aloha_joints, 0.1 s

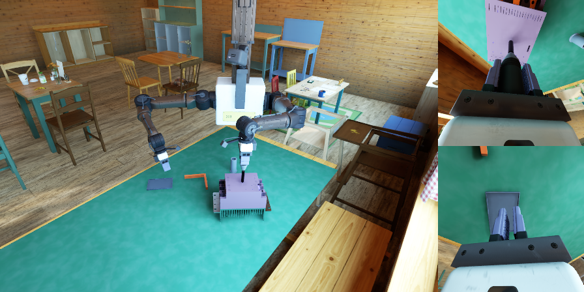R joints 57 88 -77 118 87 -55 94, 395 -422 113, 20 27 -94, 88 37 29, 12. L joints 100 9 -88 66 98 -97 -29, 609 8 336, 0 -1 -100, -100 -7 0, 37. Torso joints 297. Base. Camera 1611 -75 1024, -85 -3 -53, -4 100 0
[1.745, 0.162, -1.531, 1.148, 1.711, -1.695, -0.505, 0.39, 0.988, 1.530, -1.339, 2.066, 1.526, -0.961, 1.641, 0.12, 0.297, 0.000, 0.000, 0.000]

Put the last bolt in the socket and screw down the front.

[1.740, 0.168, -1.533, 1.159, 1.708, -1.689, -0.500, 0.00, 0.988, 1.531, -1.339, 2.067, 1.526, -0.961, 1.641, 0.12, 0.297, 0.000, 0.000, 0.000]
